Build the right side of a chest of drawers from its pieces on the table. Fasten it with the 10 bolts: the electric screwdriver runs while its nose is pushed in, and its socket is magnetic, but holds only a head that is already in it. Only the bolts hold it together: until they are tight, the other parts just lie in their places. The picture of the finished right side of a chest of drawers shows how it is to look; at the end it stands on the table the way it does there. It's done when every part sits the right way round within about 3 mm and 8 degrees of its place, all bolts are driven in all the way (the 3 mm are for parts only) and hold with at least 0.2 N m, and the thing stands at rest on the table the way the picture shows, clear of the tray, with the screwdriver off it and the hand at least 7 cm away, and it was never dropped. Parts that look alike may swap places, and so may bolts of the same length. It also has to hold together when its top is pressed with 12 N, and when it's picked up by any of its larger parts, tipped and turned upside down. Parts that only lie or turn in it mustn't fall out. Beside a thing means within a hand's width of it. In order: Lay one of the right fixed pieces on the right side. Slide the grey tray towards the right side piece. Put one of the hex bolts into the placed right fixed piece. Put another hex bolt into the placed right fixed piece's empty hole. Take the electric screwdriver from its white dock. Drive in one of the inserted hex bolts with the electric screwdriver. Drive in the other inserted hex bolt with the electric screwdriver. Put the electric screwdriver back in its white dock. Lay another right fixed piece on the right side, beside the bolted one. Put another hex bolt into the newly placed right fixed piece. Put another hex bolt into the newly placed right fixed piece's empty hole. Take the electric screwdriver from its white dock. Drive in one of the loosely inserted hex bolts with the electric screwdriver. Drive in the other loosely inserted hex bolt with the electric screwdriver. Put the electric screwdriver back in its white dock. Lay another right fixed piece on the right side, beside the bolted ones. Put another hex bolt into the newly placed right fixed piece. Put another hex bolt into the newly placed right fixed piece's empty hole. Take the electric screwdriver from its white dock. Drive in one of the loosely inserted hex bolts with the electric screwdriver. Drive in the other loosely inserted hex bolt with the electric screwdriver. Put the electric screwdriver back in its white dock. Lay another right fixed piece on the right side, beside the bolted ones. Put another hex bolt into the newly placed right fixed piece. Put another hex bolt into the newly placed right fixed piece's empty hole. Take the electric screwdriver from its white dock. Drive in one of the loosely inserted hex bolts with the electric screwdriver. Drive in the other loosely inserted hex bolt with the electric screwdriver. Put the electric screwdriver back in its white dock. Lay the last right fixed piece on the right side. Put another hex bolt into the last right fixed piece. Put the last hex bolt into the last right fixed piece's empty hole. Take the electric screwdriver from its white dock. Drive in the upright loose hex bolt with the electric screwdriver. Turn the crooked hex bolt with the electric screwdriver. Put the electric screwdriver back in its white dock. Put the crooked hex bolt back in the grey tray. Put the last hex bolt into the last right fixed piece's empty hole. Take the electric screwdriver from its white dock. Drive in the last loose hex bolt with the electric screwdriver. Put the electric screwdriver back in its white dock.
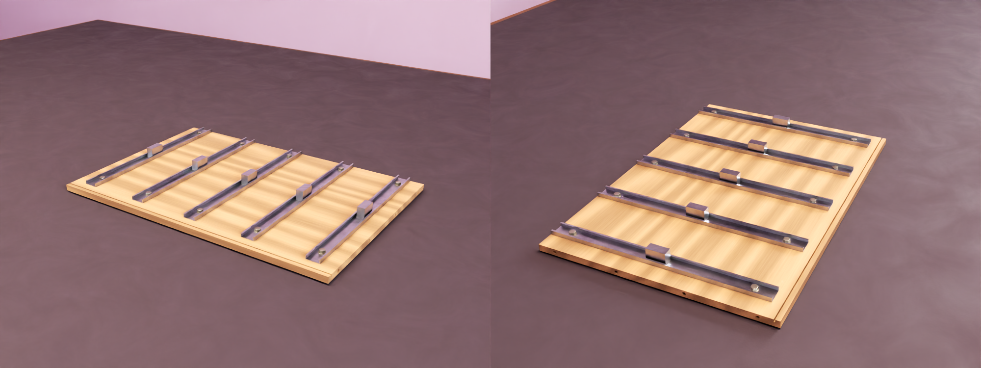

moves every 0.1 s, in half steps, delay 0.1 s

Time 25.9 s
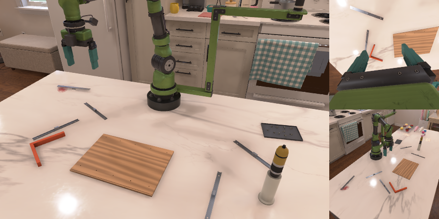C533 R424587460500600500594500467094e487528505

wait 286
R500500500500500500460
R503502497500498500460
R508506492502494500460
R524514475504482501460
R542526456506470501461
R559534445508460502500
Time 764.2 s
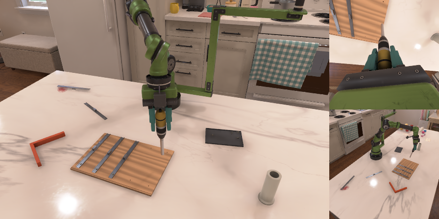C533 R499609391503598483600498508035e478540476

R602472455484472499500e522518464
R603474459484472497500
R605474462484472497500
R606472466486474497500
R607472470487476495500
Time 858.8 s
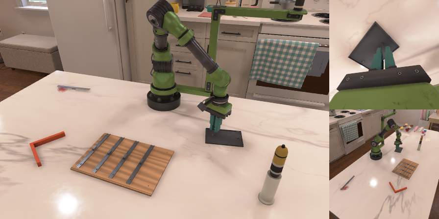C533 R551653448500600500429500570011e496543466

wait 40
R500502500
R498508498
R499516496
R499522496
R499522496
R498514498
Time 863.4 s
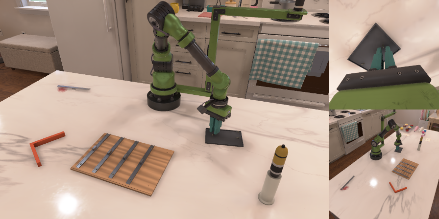C533 R551656447500600500429500570011e497544464

R500508500
hold
hold
R500500500500500500489
hold
hold
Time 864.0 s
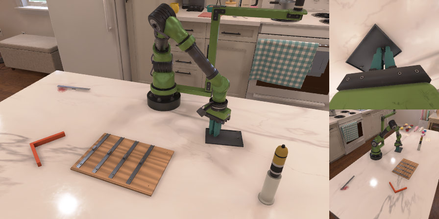C533 R551658447500600500429500570011e498545463

hold
hold
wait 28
R500498500500496500500
R500496500500492500500
R500496500500482500500
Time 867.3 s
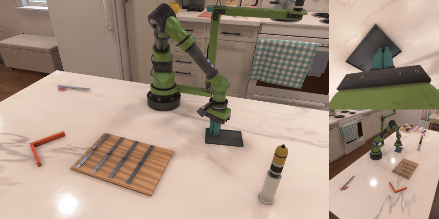C533 R551658447500600500427500569006e498545463

R500498502500468500500
R502500502500470500500
R502504500500484500514
R500504498500494500505
hold
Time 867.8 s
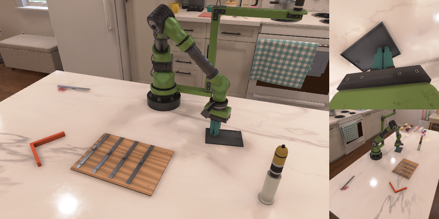C533 R551658447500600500415500553006e497546462

R500500500
hold
R500496500
R500492500e492500500
R500488500
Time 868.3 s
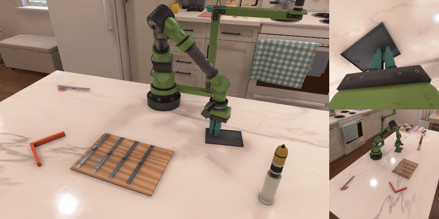C533 R551657447500600500415500553011e497546462

R500486500
R502490500
hold
hold
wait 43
R497500495
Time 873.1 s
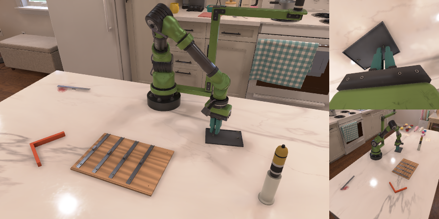C533 R551655447500600500415500553011e496545463

R492500490502502498500
R486502481505504497500
R483504474507504495500
R486510479
R492516488502500498500
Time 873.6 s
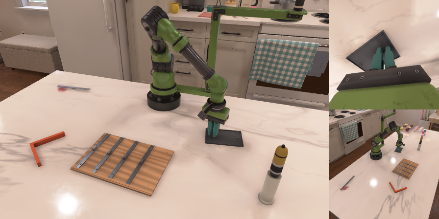C533 R548656443502600504417500555011e492547462

R497512495
R500506500
hold
hold
hold
hold
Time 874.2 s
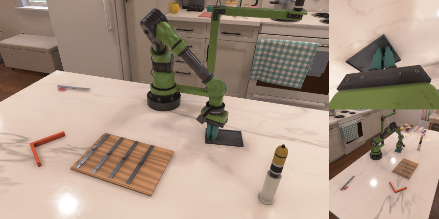C533 R547658442502600504416500555011e491549460

hold
hold
hold
hold
hold
hold
hold
hold
hold
hold
hold
hold
hold
hold
hold
hold
hold
hold
hold
R500500500500500500489
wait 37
R500496500
R496492499500502500500
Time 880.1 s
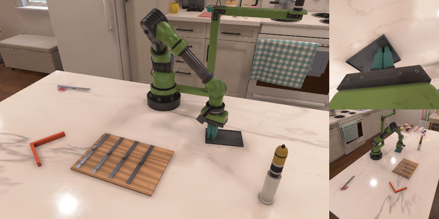C533 R547658442502600504416500555006e491549460

R485480493502508509500
R472470488504516517500
R447468478505528532500
R425470469507538544500
R412478464504544554500
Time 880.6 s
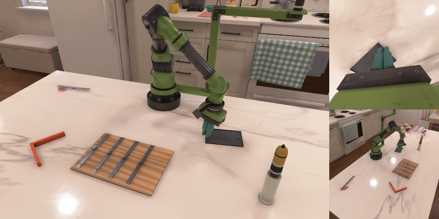C533 R539651438486599508428484567006e493546463

R407486467500546557500
R408490472495546560500
R409490474491544561500
R411494478486542563500
R412496481484540564500
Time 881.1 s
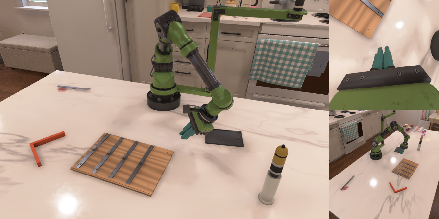C533 R514647430444580521478461589006e503549459

R414494483480538563500e534542468
R413494485474536562500
R419496488471532559500
R428496490471526555500
R446506494476520542500
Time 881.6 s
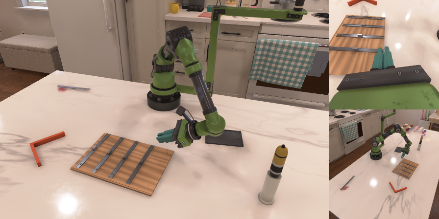C533 R492646426417545532528485595006e512560451

R464516496483512529500
R480518498491506514500
R492514500
R498508502500500500500
hold
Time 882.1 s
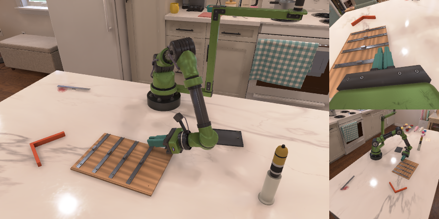C533 R485649426412533535537501593006e515568447

hold
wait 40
R500500498
R501504496
R503508497
R500508498
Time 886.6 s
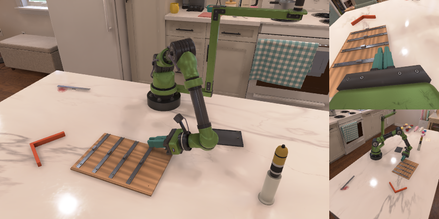C533 R485650425412533535537500593006e515568447

R500506500
hold
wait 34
R500502500
R500506500
hold
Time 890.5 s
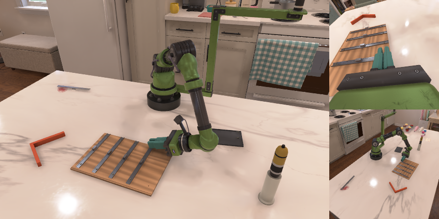C533 R485651425412533535537500593006e515569446

R498502500
hold
R498502502
hold
hold
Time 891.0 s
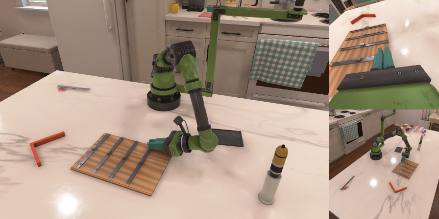C533 R485652425412533535537501593006e515570446

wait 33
R500502500
R500504500
R500504502
R500504502
hold
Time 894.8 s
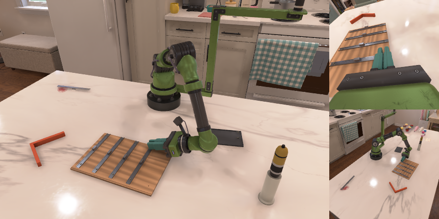C533 R484653425412533535537501593006e515570446

hold
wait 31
R500502500502502500514
R500502500502502500504
R500500500
R500496500
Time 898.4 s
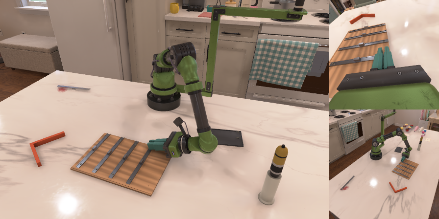C533 R485653425412532536538500593013e515571445

R500492500
R500488500
R500488500500500500513
R500488500
R500490500
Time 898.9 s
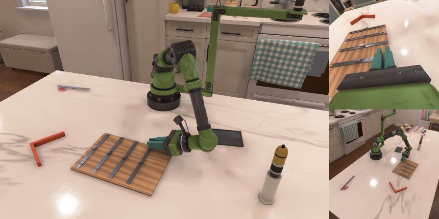C533 R485651426412532536538500593010e515569446

hold
hold
hold
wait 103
R500500498
R503496497498498498500
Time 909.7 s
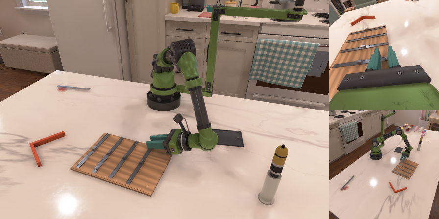C533 R485650426412532536538500593023e515568447

R508488492495498495529
R522474474487498487500
R540464456478496477500e483458521
R558456441472494467500
R571452430467494462500
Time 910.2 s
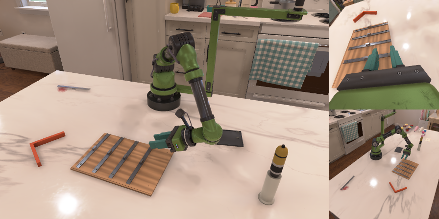C533 R489645420415544530536505593041e513563450

R579452427466496460500
R583456428464498459500
R585456431464500457500
R588452433467502456500e481484510
R594452435469504456500
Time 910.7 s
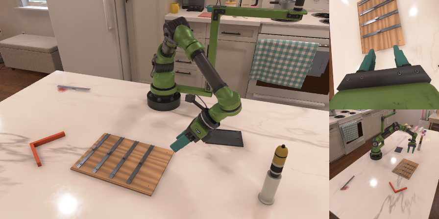C533 R511632401438578508538521590052e510553456

R596450435469506456500
R597450439469506454500
R598448444471506453500
R598446446473508453500
R597442450475510454500
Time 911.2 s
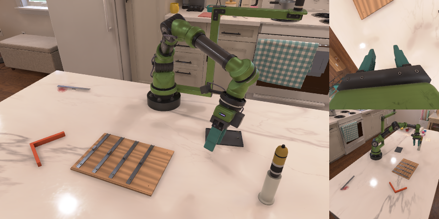C533 R537618384475596485552527581052e508552457

R594434455477510456500
R593432459479510456500
R597444460479510454500e506514489
R596462462481510455500
R587484466484510460500
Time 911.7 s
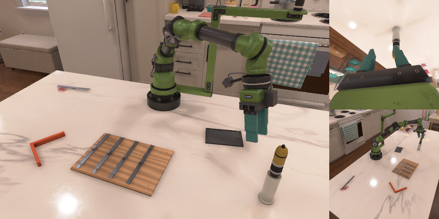C533 R563601372513593465569517570052e510554455

R573500473489508467500
R545510483492504480500
R518512494498502491500
R504510499
hold
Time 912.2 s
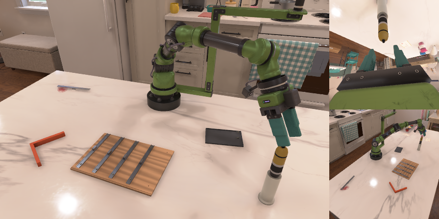C533 R578600366532584456576505565052e512558453

hold
hold
hold
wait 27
R500504500
R500516500503500503500
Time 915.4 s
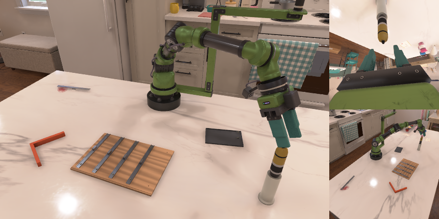C533 R578600366532584456576505565052e512558453

R500536500509500506500
R500562502517500508500
R498578502522500511500
R500580502522500513500
R500568502518500510500
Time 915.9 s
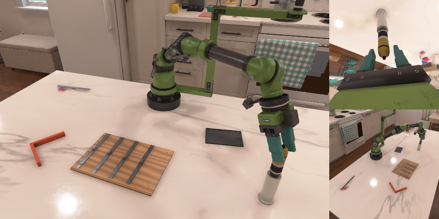C533 R578612367527590466576502565052e517566449

R500544500
R500522500503500503500
R500508500
hold
R500500500500500500460
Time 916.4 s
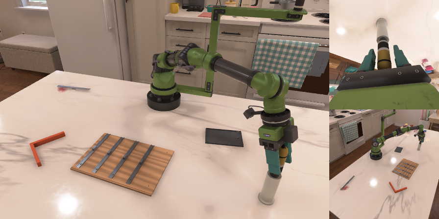C533 R578623367522594474576500565052e522574446

R500500500500500500460
R500500500500500500460
hold
R500500500500500500460
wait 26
R500496500
R500492500
R500474500
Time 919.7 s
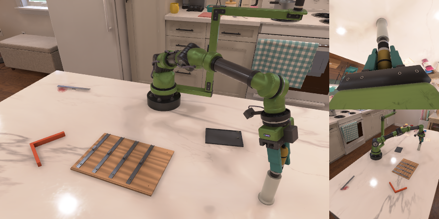C533 R578623367522594474576500565035e522574446

R500454500498500500500
R499430504495500497500
R498412510491500496500
R491406514489500495500
R482408517489500494500e458440525
